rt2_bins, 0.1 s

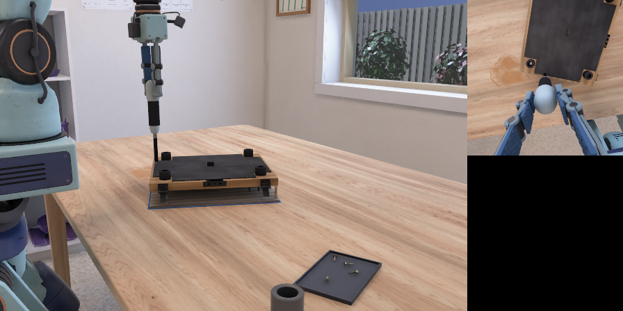R 377 283 267, 1 0 -100, 7 -100 0, 36. Base. Camera -43 -867 375, 48 84 -24, 87 -50 -1

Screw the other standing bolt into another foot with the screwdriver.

0 129 128 128 128 128 143 207 128 128 128
